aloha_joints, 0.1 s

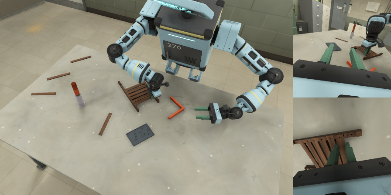R joints 99 21 -102 107 79 -91 123, 368 -93 38, -15 -22 -96, 55 79 -26, 20. L joints 44 68 -47 104 -3 38 -120, 472 238 166, 42 -91 0, -91 -42 0, 46. Torso joints 429. Base. Camera 1219 277 1118, -58 -28 -76, -43 90 0
[0.769, 1.191, -0.823, 1.820, -0.044, 0.660, -2.103, 0.42, 1.723, 0.375, -1.773, 1.861, 1.383, -1.582, 2.142, 0.18, 0.429, 0.000, 0.000, 0.000]

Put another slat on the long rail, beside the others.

[0.768, 1.190, -0.823, 1.820, -0.043, 0.660, -2.104, 0.42, 1.721, 0.369, -1.773, 1.852, 1.382, -1.581, 2.138, 0.00, 0.429, 0.000, 0.000, 0.000]
